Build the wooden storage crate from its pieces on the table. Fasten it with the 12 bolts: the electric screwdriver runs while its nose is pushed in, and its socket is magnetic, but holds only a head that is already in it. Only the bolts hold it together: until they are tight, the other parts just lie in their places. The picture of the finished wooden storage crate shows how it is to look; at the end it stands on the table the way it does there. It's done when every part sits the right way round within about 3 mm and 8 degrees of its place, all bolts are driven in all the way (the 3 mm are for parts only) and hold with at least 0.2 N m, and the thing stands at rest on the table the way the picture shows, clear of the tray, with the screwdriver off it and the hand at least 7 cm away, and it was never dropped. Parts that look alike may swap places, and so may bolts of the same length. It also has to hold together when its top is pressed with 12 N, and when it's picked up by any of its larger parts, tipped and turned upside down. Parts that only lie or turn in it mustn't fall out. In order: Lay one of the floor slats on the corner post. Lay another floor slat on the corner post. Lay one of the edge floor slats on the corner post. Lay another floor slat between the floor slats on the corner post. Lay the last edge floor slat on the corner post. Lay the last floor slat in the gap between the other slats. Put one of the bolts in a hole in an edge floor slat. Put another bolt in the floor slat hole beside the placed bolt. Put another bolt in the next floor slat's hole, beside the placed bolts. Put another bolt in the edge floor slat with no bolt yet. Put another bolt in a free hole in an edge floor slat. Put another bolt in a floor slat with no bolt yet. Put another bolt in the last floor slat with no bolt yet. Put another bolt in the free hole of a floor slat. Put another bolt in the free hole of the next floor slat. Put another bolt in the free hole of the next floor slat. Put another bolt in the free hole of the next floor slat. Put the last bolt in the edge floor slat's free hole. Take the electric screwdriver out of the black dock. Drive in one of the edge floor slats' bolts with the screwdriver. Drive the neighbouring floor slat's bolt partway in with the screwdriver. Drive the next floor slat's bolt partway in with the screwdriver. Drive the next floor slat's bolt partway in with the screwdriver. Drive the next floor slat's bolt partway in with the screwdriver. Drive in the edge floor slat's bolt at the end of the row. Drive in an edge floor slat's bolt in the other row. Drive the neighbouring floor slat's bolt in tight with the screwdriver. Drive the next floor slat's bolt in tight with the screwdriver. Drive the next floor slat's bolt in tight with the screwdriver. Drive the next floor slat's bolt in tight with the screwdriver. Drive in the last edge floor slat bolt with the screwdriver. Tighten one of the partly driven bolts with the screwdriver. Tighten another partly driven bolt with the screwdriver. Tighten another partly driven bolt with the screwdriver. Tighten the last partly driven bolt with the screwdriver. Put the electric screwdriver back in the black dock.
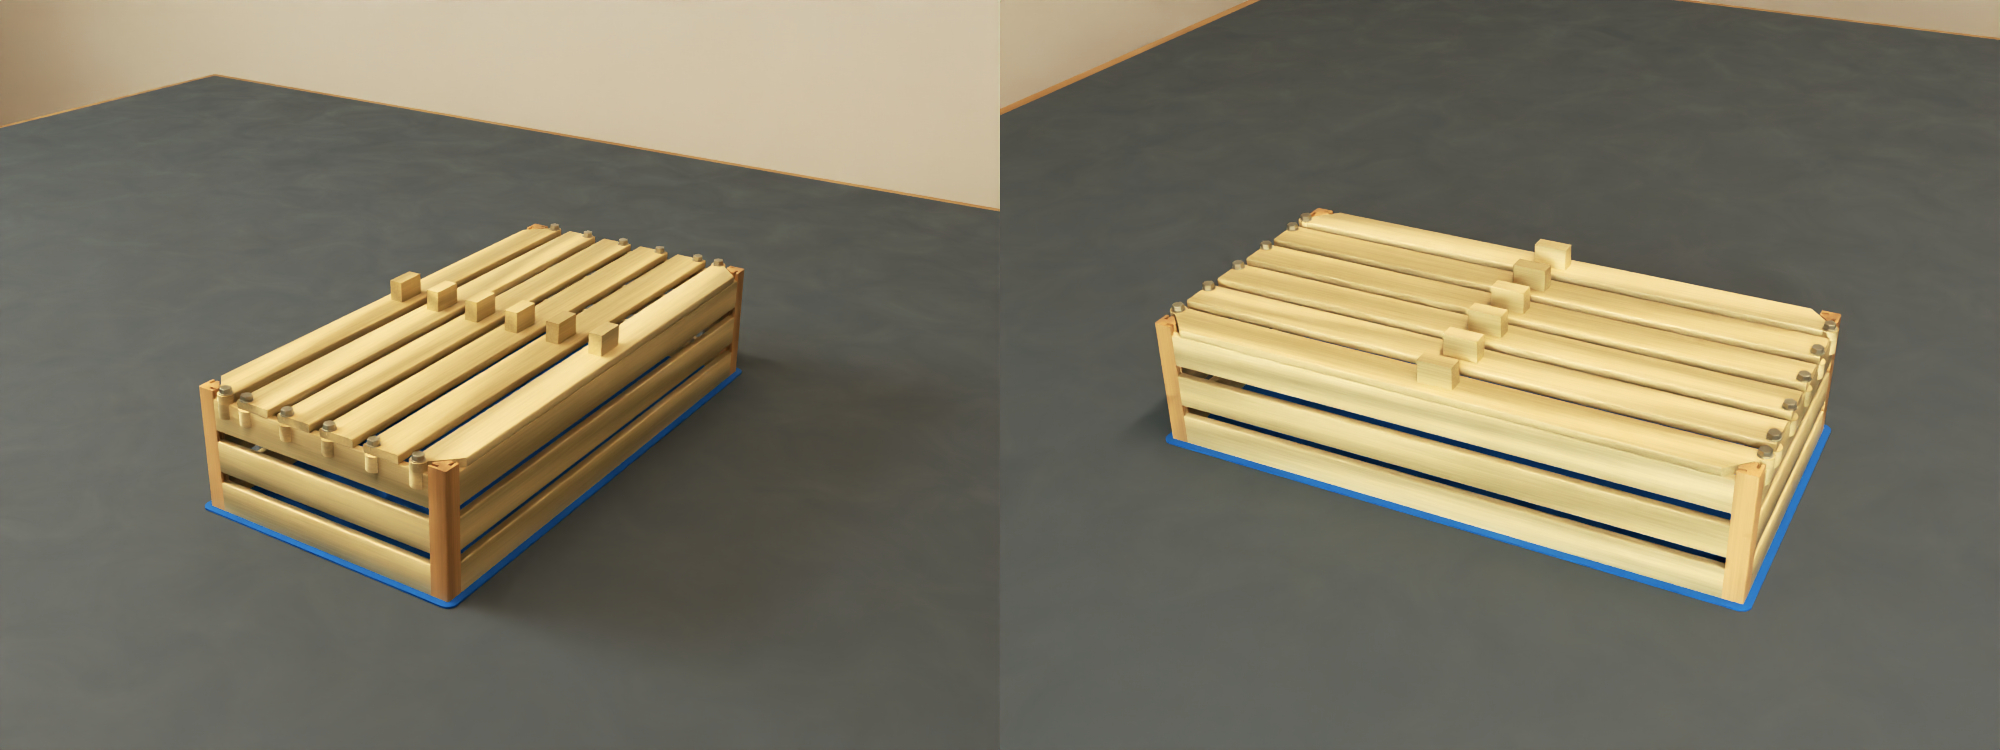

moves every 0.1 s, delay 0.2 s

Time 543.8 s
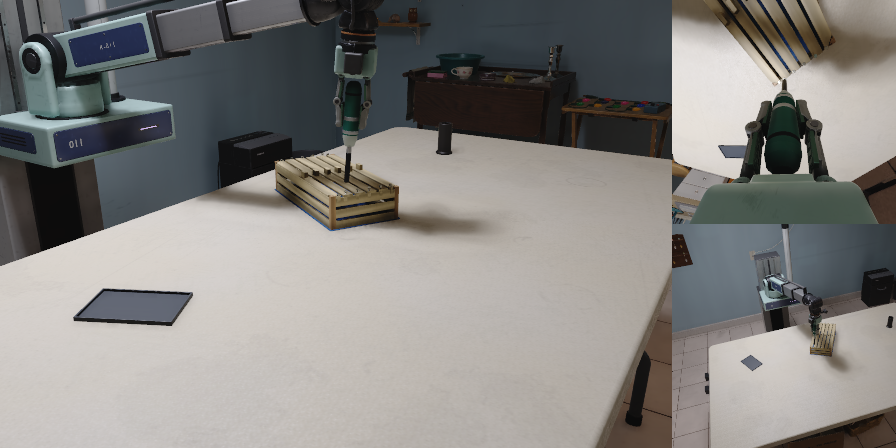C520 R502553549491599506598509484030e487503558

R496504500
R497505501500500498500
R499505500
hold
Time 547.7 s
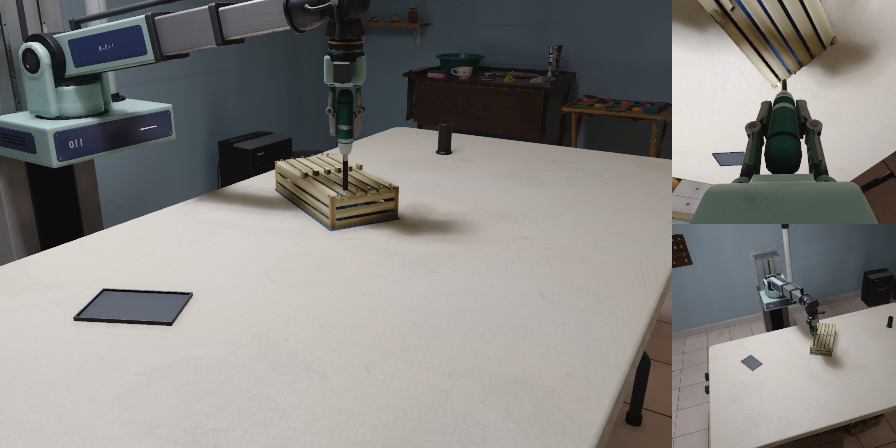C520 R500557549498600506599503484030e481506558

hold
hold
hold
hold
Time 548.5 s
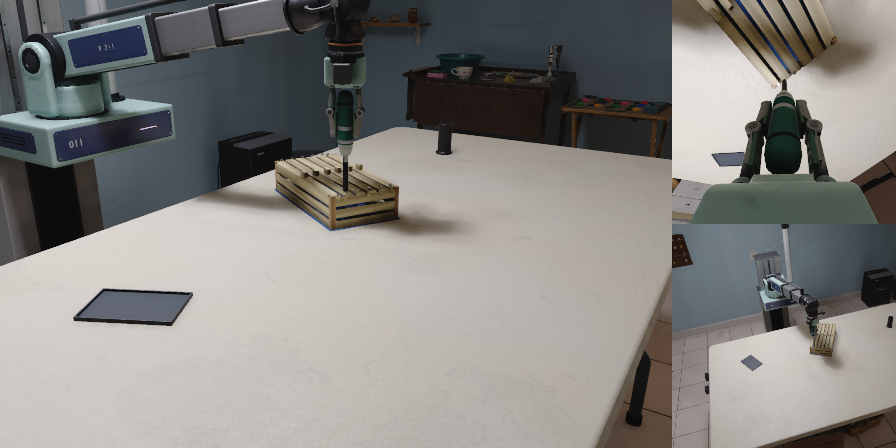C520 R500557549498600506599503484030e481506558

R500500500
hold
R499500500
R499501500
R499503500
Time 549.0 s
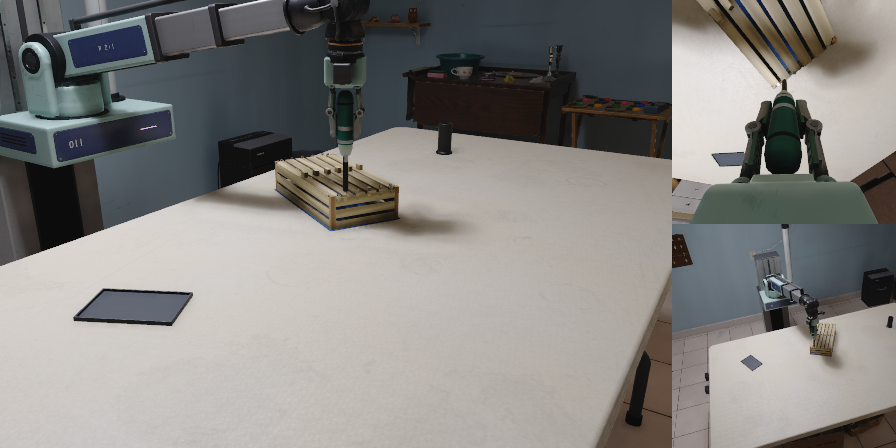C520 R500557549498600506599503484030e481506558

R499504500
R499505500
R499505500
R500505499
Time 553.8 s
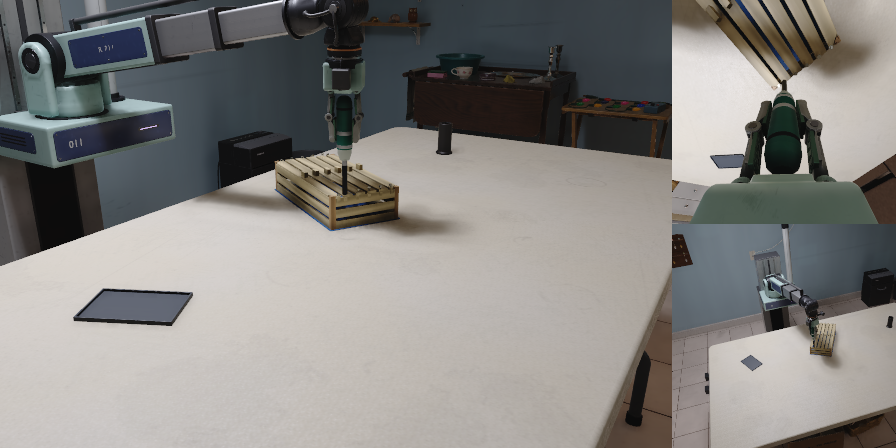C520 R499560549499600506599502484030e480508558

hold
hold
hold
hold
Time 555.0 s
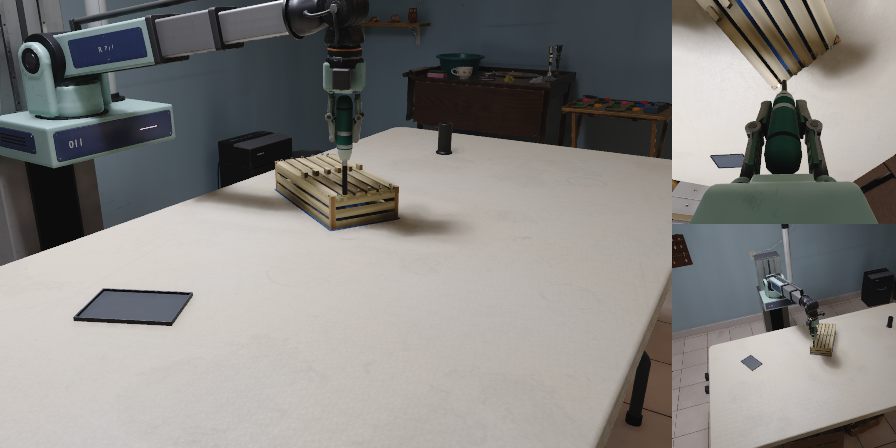C520 R499560549498600506599503485030e481508558

hold
hold
hold
hold
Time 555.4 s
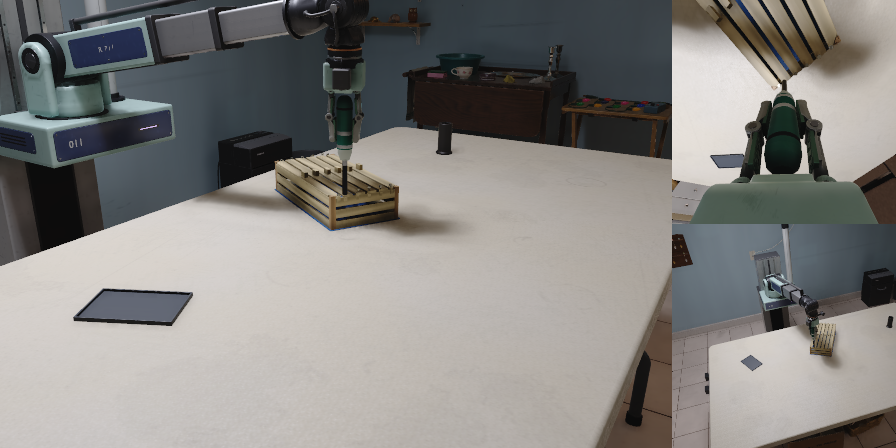C520 R499560549498600506599503485030e481508558

hold
hold
hold
hold
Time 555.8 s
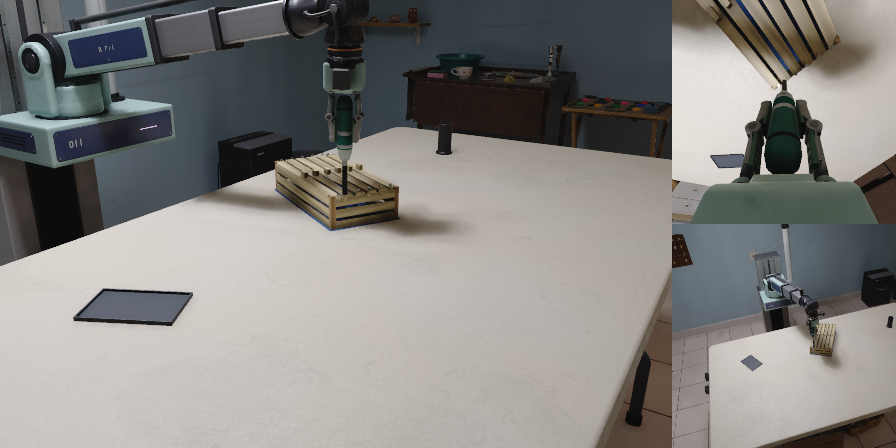C520 R499559549498600506599503485030e481508558

hold
hold
hold
R504503503497500503500
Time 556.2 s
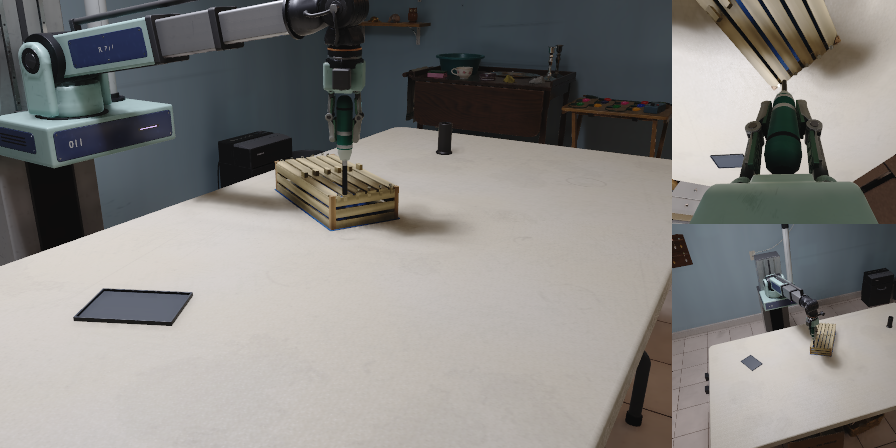C520 R499559549498600506599503485030e481508558

R510501509492500509500
R516500514488500514500
R519502516485500517500
R519504516485501518500
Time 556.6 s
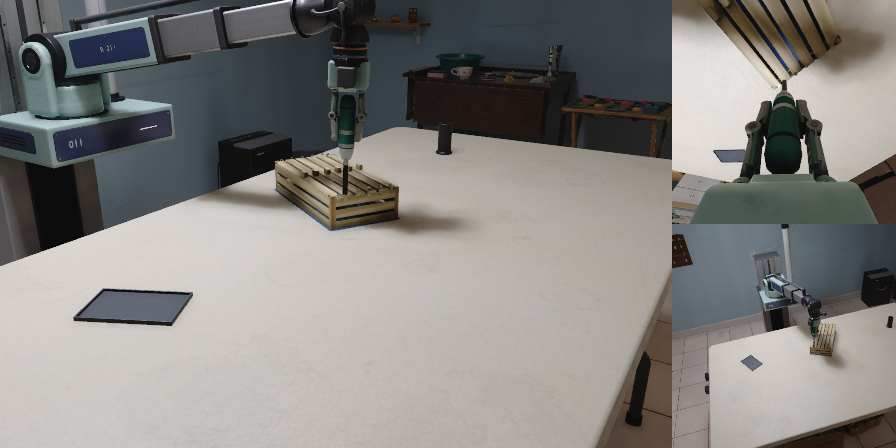C520 R502559551490599498598510484030e488508563

R519506516485501518500
R516505514487501515500
R510502509492500509500
R503496503498500502500
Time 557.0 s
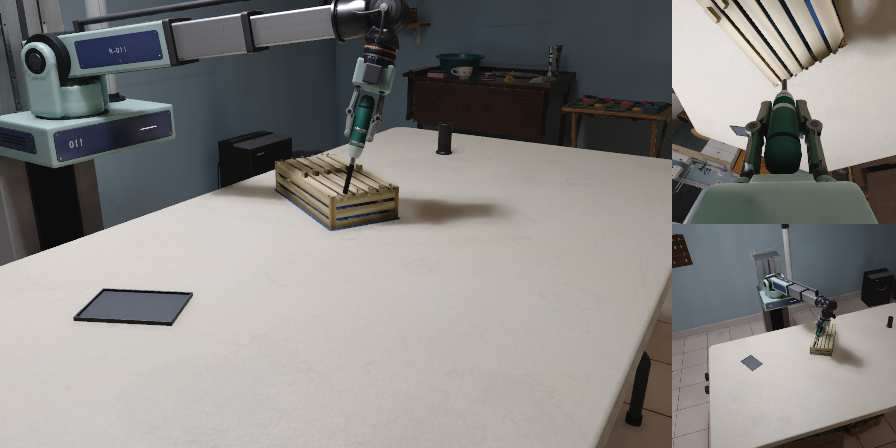C520 R509560557469593480594528480030e505512576

R496490497504500496500
R494487494507500493500
R494487494507500491500
R497489496507499490500
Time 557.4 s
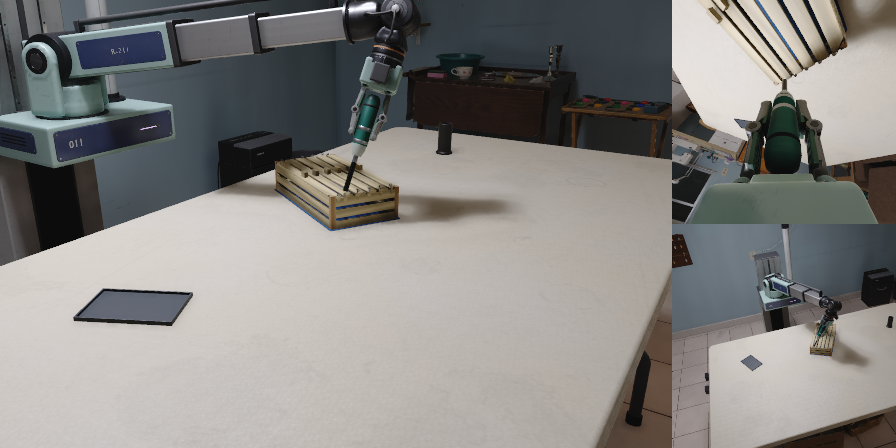C520 R509558557470593482594527481030e504510576

R499491498507499490500
R500493498507499490500
R500495499507500490500
R500497499506500491500
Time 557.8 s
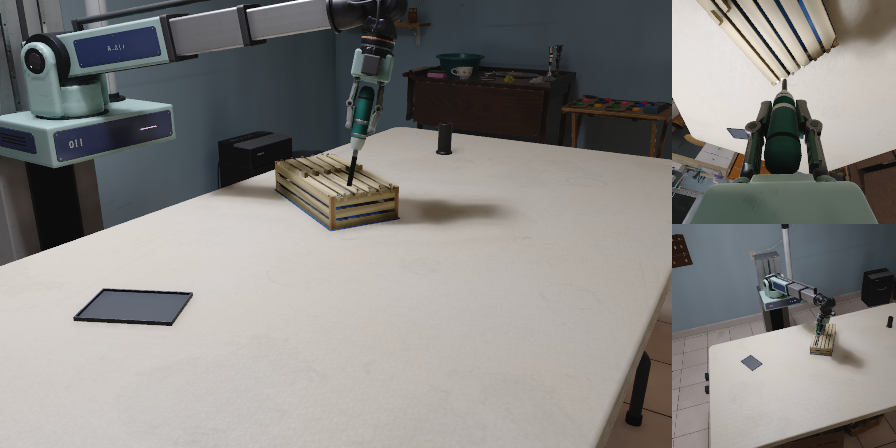C520 R508555556481598489597517483030e497505571

R500497499506500492500
R500499499504500494500
R500500499503500496500
R500501499502500497500
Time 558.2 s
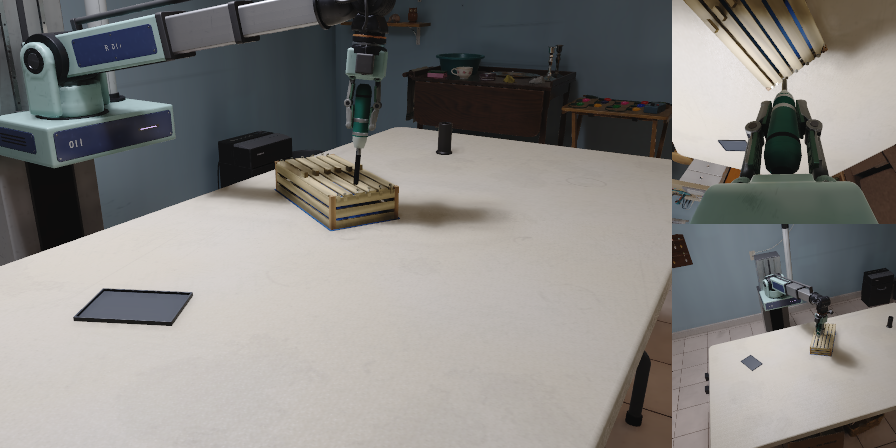C520 R508555555491599496598509484030e492504567

R500502499
R499503500
R500503500
R500503500
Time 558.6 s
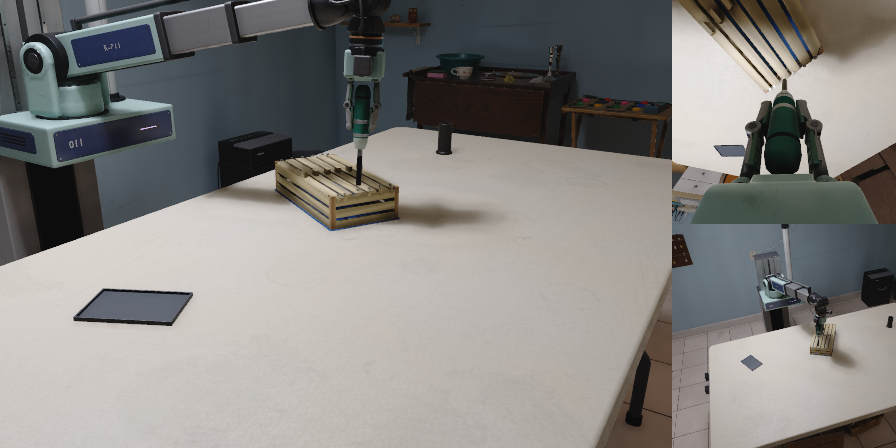C520 R508556555493600498599506484030e491505566

hold
hold
R499499500
hold
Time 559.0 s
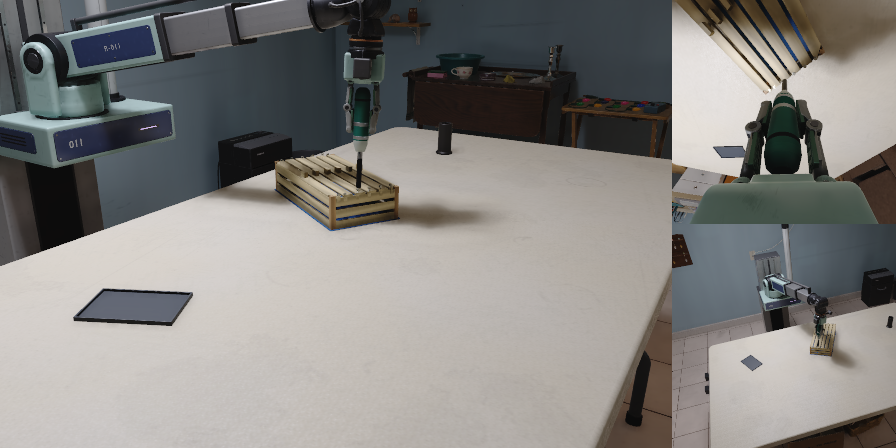C520 R507556555493600498599506484030e491505566

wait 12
R500500500
R500502499
R500504499
R500504499
R500504500
hold
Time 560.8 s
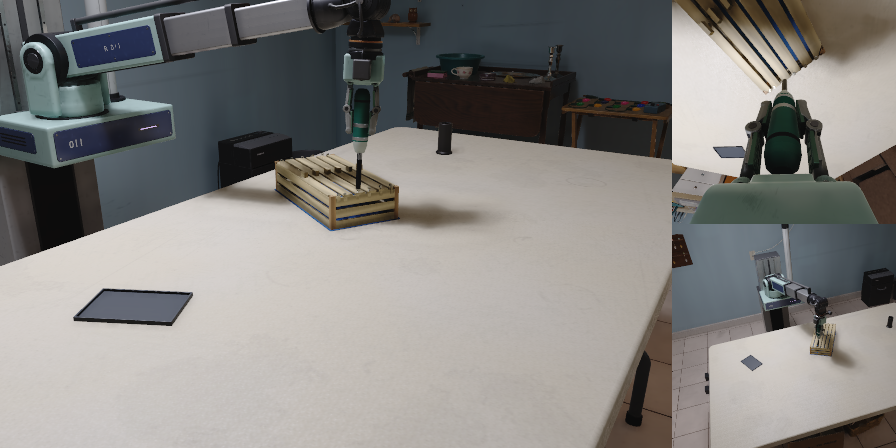C520 R507557555493600498599506484030e491506566

R500504500
hold
hold
R500501500
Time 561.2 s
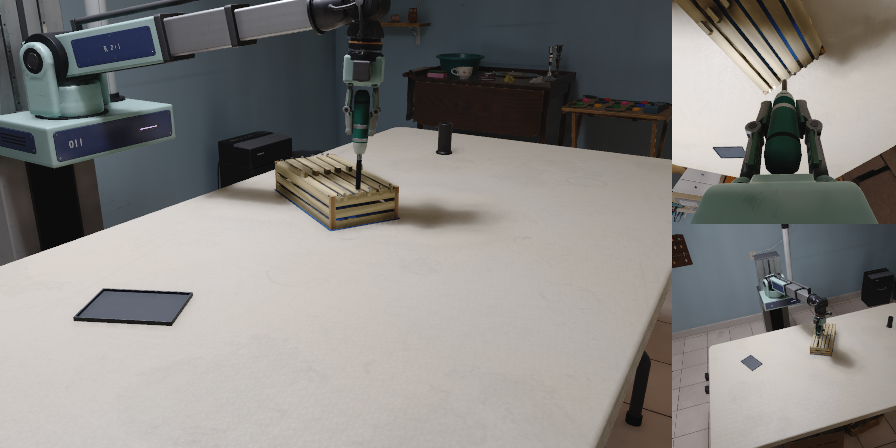C520 R507558555493600498599506484030e491506566

R501499500
hold
hold
hold
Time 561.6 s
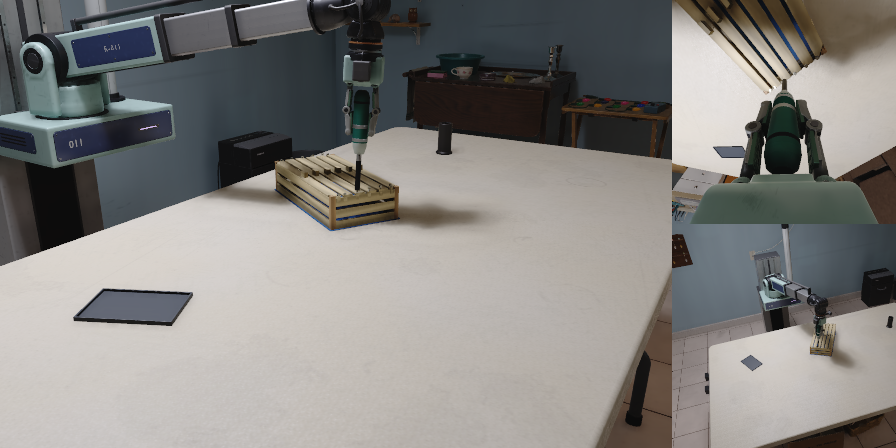C520 R507558555493600498598507484030e491506566

hold
hold
hold
R500500500501500499500
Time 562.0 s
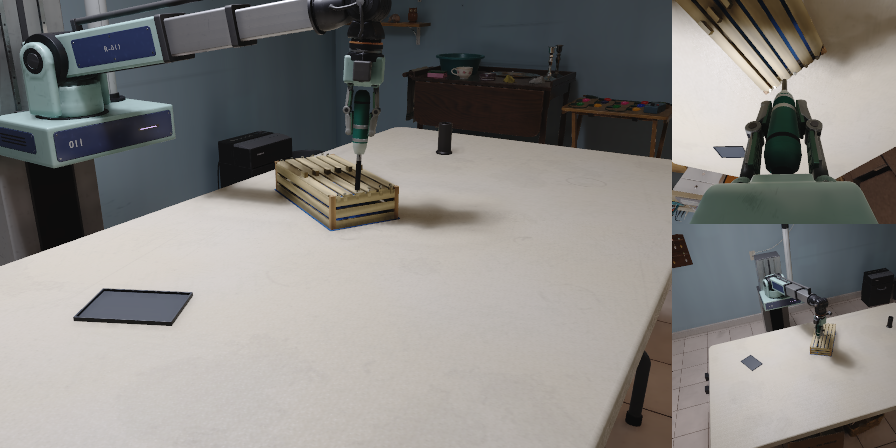C520 R507558555492600498598507484030e491506566

R499500497503500497500
R497500494505500496500
R496500492506500495500
R497501493506500496500
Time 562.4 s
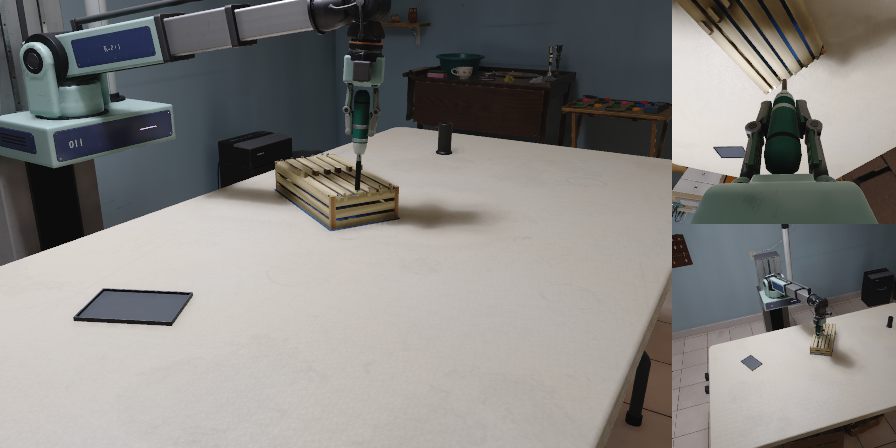C520 R507558554494600499599506484030e490506564

R498502495504500497500
R499504498
R500505500
R500505500
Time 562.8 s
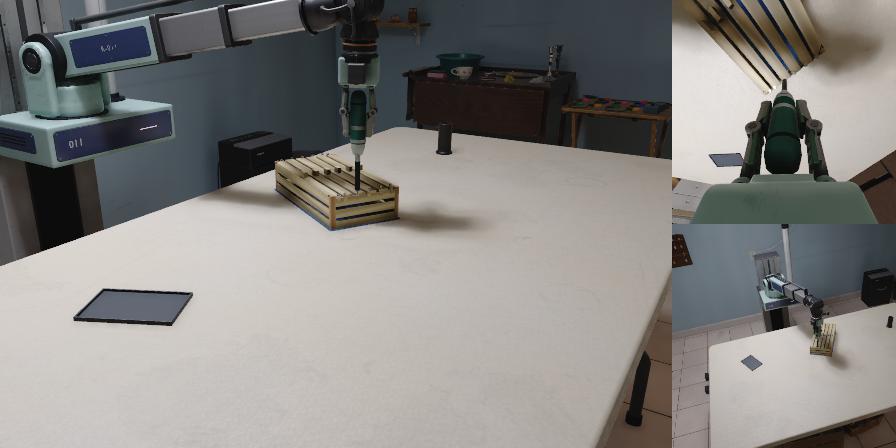C520 R506558552497600506599503484030e487506560

R501505500
R501505500
R501505500
hold
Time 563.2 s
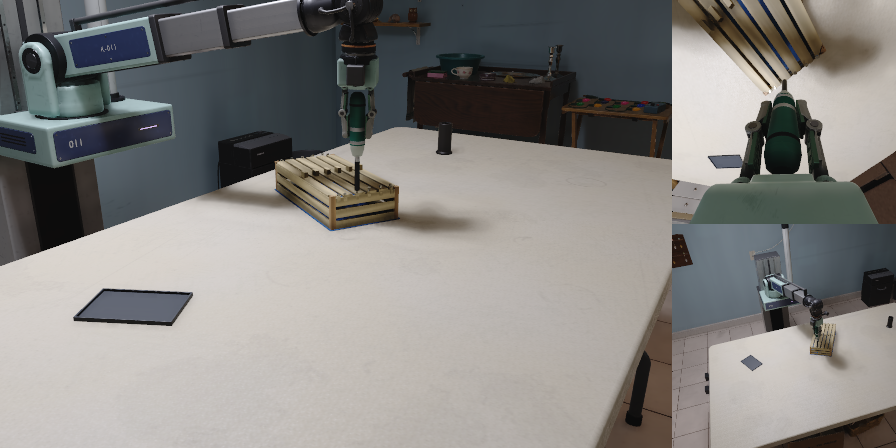C520 R506558552497600506599503485030e487507560

hold
hold
hold
hold
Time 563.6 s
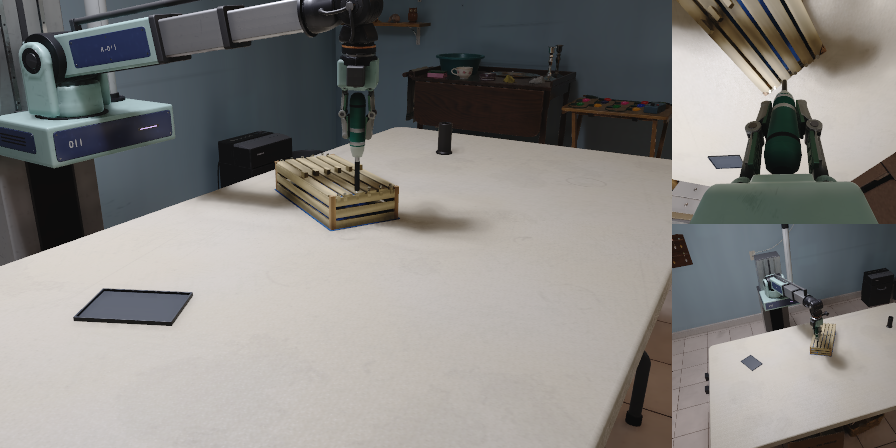C520 R506559552497600506599503485030e487507560

R501504501
hold
hold
hold
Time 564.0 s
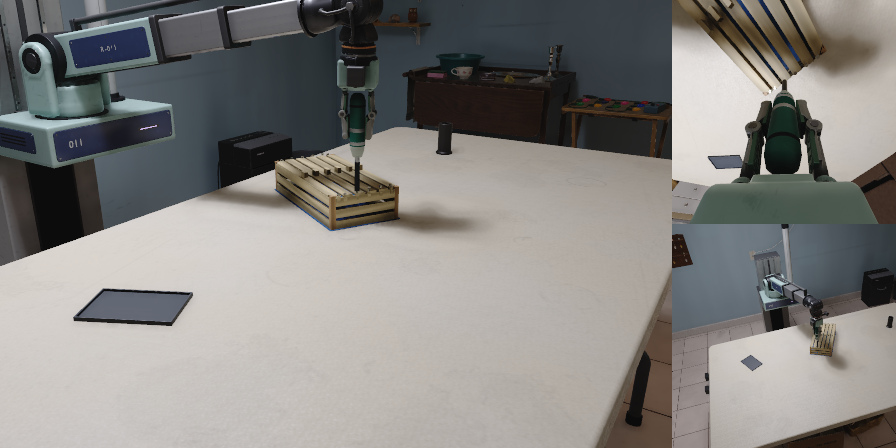C520 R506559552497600506599503485030e487507560

R500505500
hold
hold
R501504500
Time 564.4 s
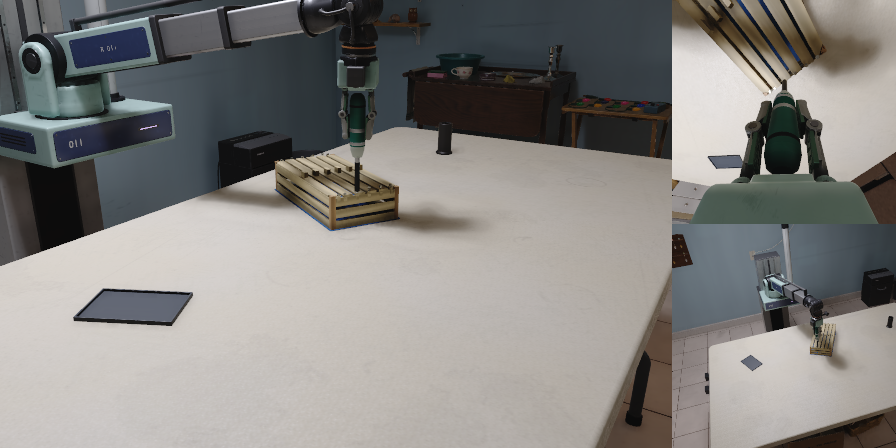C520 R506559552498600506599503485030e487508560

hold
hold
hold
hold
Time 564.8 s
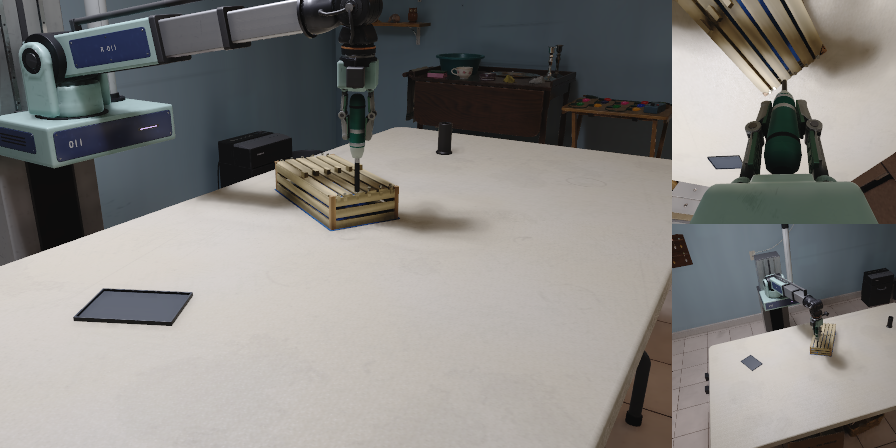C520 R506559552498600506599503485030e487508560

hold
hold
hold
hold
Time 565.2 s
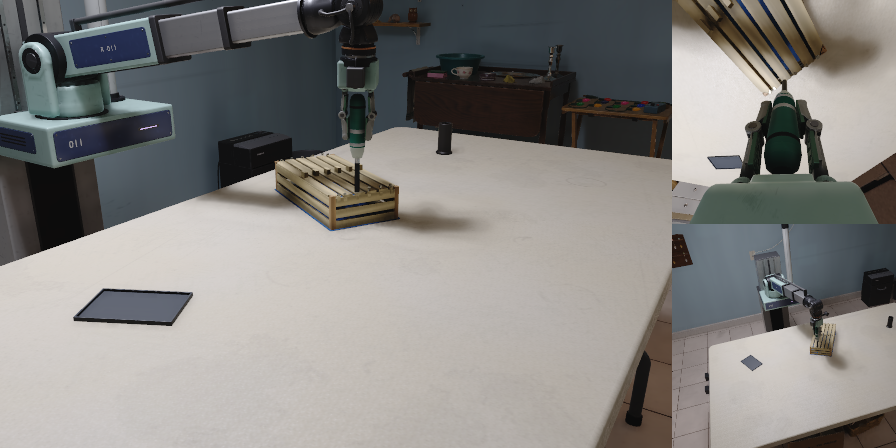C520 R506559552498600506599503485030e487508560

hold
R500504501
hold
hold
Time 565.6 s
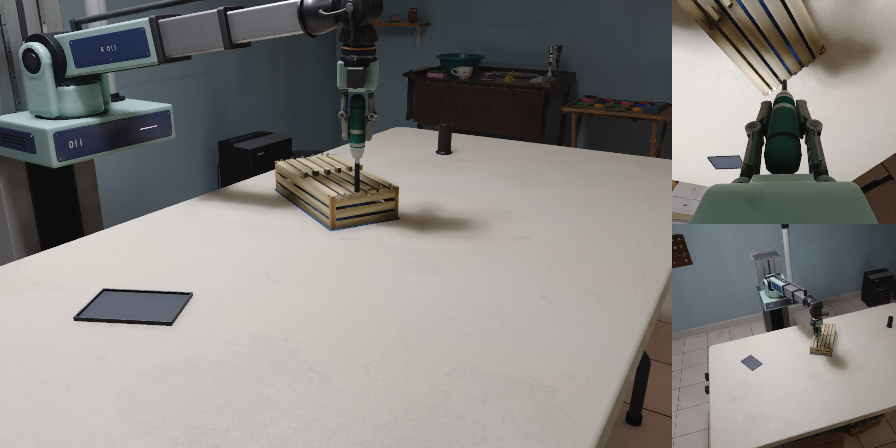C520 R506559552498600506599503485030e487508560

hold
R501504500
hold
hold
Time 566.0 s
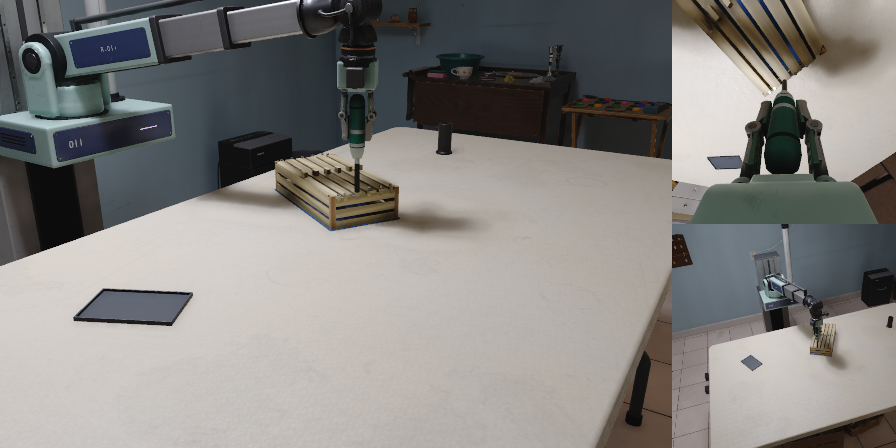C520 R505559552498600506599503485030e487508560

hold
hold
hold
hold
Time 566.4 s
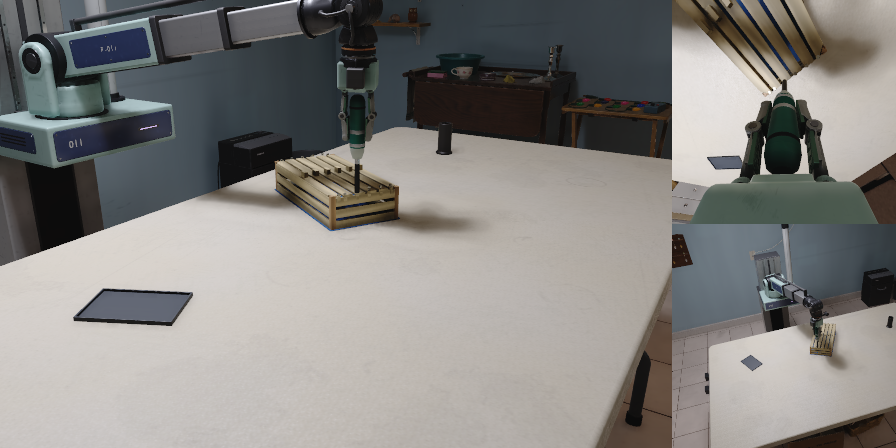C520 R506560552498600506599503485030e487508560

hold
hold
hold
hold
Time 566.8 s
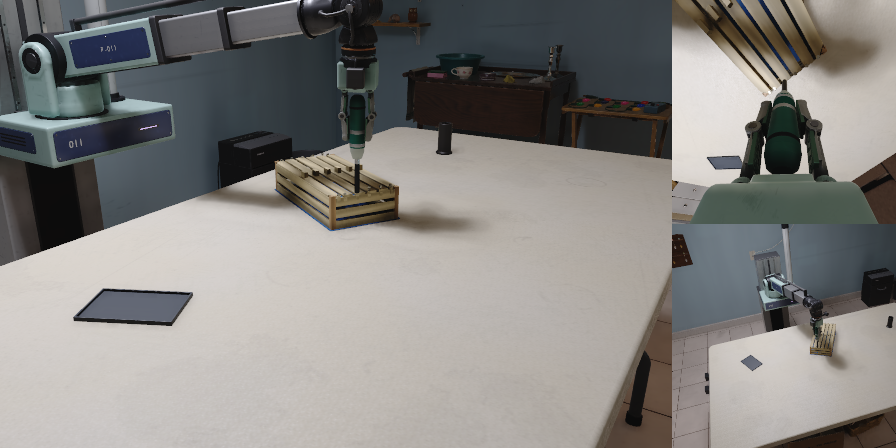C520 R506560552498600506599503485030e487508560

hold
hold
hold
hold
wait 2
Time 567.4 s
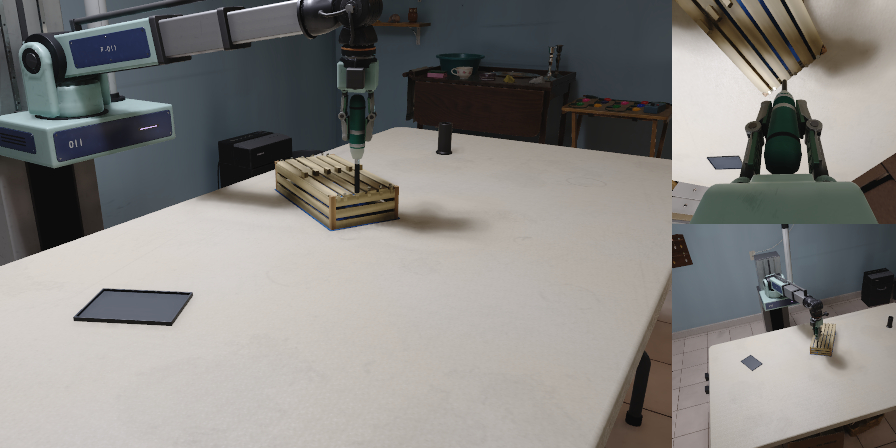C520 R506560552498600506599503485030e487508560

hold
hold
R502504501499500500500
R507502505495500505500
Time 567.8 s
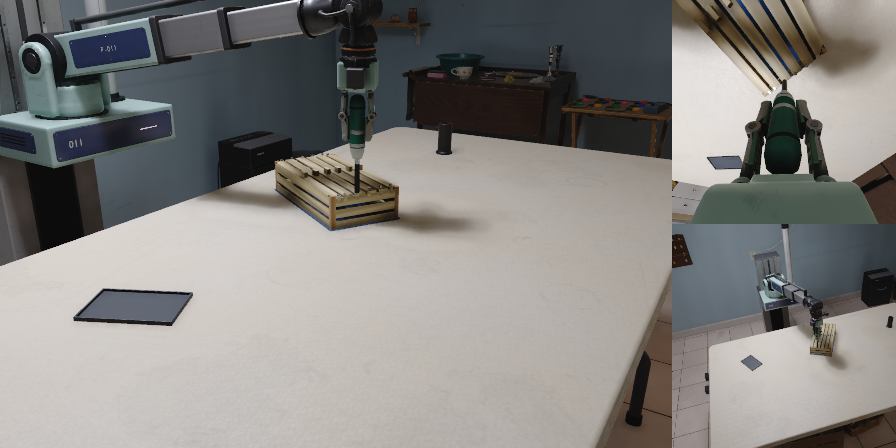C520 R506560552498600506599503485030e487508560

R513501510490500511500
R518502515486500515500
R520504517485500517500
R520506517484500517500
